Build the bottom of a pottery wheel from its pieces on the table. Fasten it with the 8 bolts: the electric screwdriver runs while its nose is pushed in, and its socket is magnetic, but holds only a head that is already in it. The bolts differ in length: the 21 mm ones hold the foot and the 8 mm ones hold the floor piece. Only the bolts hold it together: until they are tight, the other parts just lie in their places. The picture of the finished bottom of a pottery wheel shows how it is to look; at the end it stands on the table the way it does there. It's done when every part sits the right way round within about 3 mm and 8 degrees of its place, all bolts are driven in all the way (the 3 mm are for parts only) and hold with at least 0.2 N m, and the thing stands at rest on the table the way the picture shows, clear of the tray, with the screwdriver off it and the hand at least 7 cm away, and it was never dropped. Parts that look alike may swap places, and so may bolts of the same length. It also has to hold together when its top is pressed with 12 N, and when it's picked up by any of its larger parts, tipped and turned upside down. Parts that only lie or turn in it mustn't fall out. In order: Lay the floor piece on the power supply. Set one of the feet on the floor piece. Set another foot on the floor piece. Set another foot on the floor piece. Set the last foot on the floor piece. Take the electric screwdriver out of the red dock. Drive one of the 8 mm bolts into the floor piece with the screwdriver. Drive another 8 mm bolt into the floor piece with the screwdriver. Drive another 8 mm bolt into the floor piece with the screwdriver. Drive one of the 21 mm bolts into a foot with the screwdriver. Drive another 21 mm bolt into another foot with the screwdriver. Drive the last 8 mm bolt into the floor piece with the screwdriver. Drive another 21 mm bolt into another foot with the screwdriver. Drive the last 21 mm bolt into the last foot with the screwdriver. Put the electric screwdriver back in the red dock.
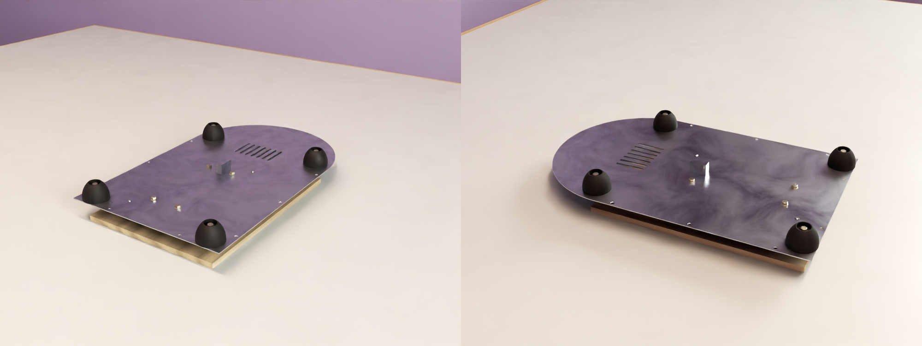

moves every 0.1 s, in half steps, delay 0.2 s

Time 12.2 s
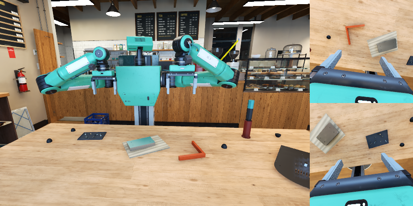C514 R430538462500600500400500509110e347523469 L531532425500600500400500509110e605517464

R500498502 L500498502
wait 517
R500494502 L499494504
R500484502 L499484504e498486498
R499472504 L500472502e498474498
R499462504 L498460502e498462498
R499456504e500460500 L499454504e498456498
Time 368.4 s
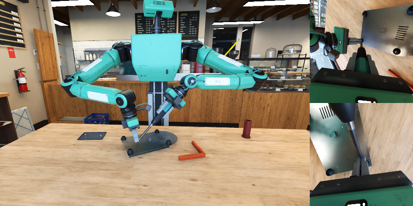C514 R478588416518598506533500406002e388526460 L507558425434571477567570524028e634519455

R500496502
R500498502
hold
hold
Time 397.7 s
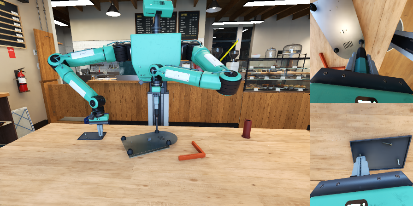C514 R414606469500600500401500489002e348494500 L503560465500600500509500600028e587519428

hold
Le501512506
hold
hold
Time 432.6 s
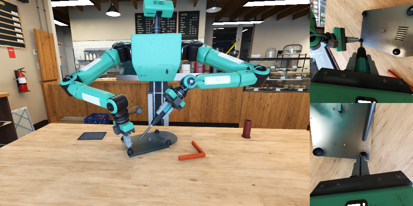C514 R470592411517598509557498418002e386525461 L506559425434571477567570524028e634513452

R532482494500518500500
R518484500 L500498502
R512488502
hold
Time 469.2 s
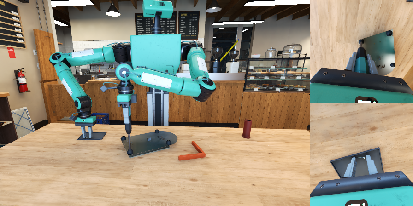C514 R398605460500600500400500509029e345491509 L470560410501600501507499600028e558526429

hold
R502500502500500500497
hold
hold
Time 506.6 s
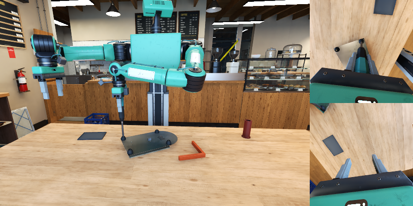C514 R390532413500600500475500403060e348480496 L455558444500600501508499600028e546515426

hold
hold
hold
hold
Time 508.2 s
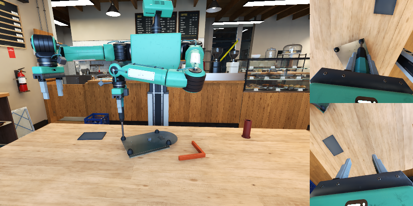C514 R390532413500600500475500403060e348480496 L455559443501600502509498600028e546515426

hold
L504506503
hold
hold
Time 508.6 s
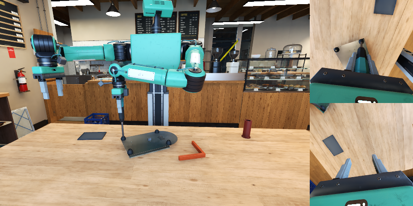C514 R390532413500600500475500403060e348480496 L455559443501600502508498600028e546515426

hold
L502506500
hold
hold
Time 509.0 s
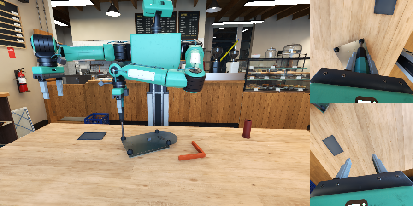C514 R390532412500600500475500403060e348480496 L455559444500600501509499600028e546515426

hold
hold
L504506503
hold
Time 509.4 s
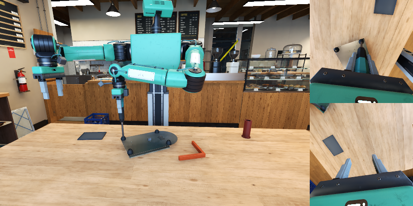C514 R390532413500600500475500403060e348480496 L455559443501600502509498600028e546515426

hold
hold
L502506500
hold
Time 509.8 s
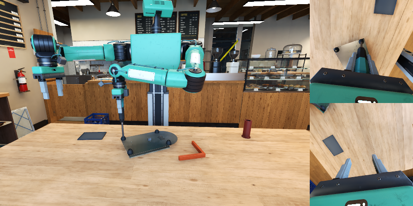C514 R390532413500600500475500403060e348480496 L455559444500600501508499600028e546515426

hold
hold
L504506503
hold
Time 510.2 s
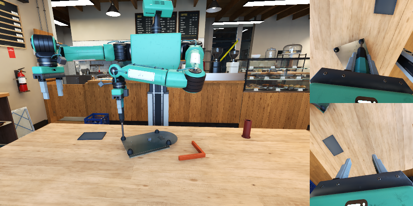C514 R390532413500600500475500403060e348480496 L455559443501600502509498600028e546515426

hold
hold
L502506500
hold
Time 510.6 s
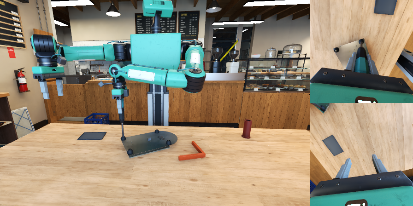C514 R390532413500600500475500403060e348480496 L455560444500600501509499600028e546515426

hold
L504506503
hold
hold
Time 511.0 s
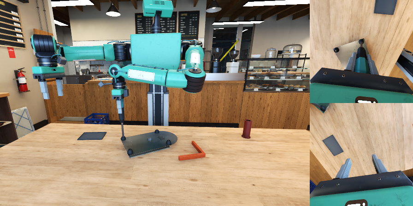C514 R390532413500600500475500403060e348480496 L455560443501600502508498600028e546516426

hold
L502506500
hold
hold
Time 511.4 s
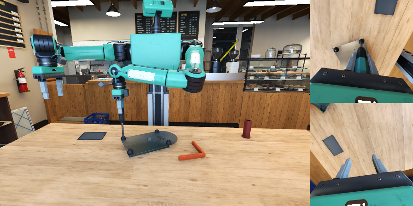C514 R390532413500600500475500403060e348480496 L455560444500600502508498600028e546516426

hold
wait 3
Le492586547
hold
hold
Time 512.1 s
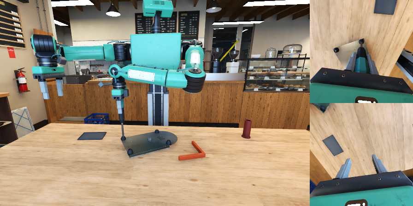C514 R390532413500600500475500403060e348480496 L455560443501600502509498600028e546516426

hold
hold
hold
hold
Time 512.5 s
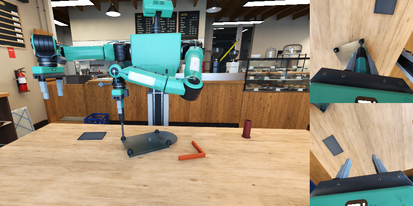C514 R390532412500600500475500403060e348480495 L455560443501600502509498600028e545526432

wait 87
L502498502e499490494
L502488502e499476485
L504472503e500460478
L514456501498498500500e506444469
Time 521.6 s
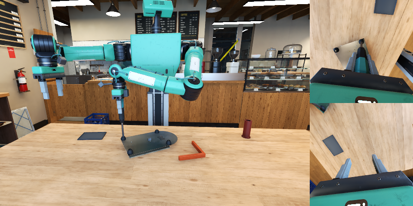C514 R390532412500600500475500403060e348480495 L455559443501600502508498600028e545524431

L543446499498490500500e535424456
L574456497500482500500e569414451
L597470493500476500500e594432462
L608480489500472500500
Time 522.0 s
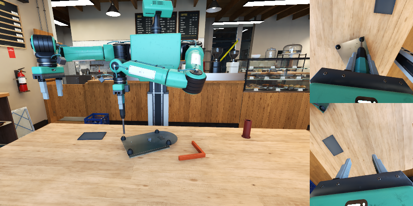C514 R389532412500600500475500403060e348481496 L458553443501600501506499600028e548515425

L611486488502472500500
L611486488502472498500
L611486488500472498500
L608488489498474498500e609492514
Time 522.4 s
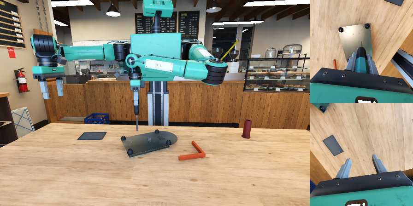C514 R390532412500600500475500403060e348480496 L482548441500600501485499599028e575507421

L612488490500474500500
L614486491500472500500
L614488491500472500500
L612488490500472498500
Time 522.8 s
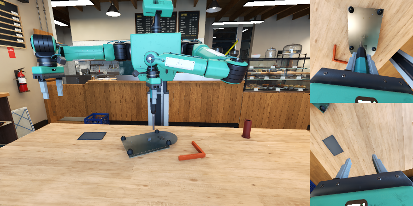C514 R390532412500600500475500403060e347480496 L504545438500600501466499594028e598505425

L610488490500474498500
L610488490500474498500
L615486489500472500500
L613486488500472500500
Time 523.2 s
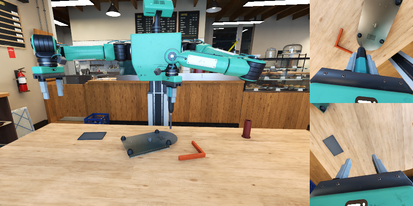C514 R390532412500600500475500403060e347480496 L527543436500600501448499586028e622502436

L613486488500474500500
L610484490500474500500
L610484500498472500500
L610484512498472498500
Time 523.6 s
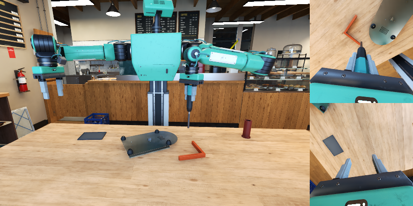C514 R390532412500600500475500403060e347480496 L547541433499600501435499576028e638498449

L609486526500474498500
L607488534500474500500
L602488541500476500500
L596486548500478498500
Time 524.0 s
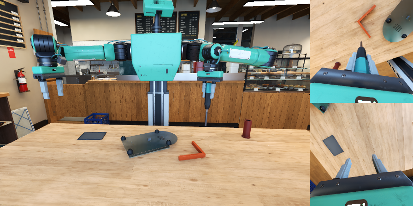C514 R390532412500600500475500403060e348480496 L573538436500600501420499560028e659486478

L593486556500480498500
L592488562500480500500
L592492558500480500500e508434640
L594494552500478500500
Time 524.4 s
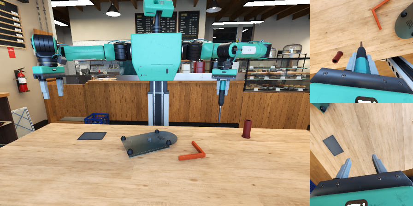C514 R390532412500600500475500403060e348480496 L593536446500600501411499546028e667472507

L597496542500476498500e486446618
L601496535500474498500
L604500529500474500500
L605502526500474500500e477468573
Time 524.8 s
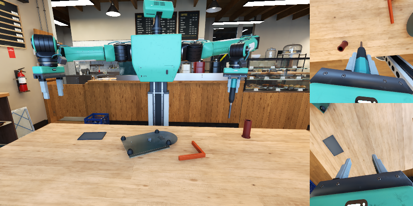C514 R390532412500600500475500403060e348481495 L613536456500600501405499531028e664459533

L596502518500476498500
L582504511500480498500
L558502506500486498500
L534498503500492500500
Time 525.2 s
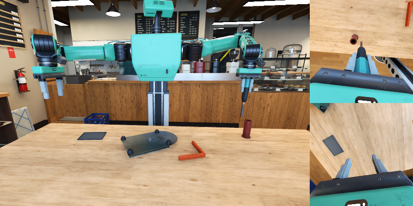C514 R390532413500600500475500403060e348480495 L634537460499600501401499514028e660454545

L516496503
hold
hold
hold
